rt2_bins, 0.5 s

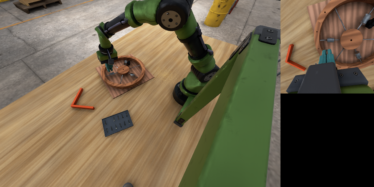R 457 190 104, 14 5 -99, -32 -94 -10, 6. Camera 23 444 534, 34 -44 -83, -79 -61 0

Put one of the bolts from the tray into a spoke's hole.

0 188 62 125 103 62 142 245
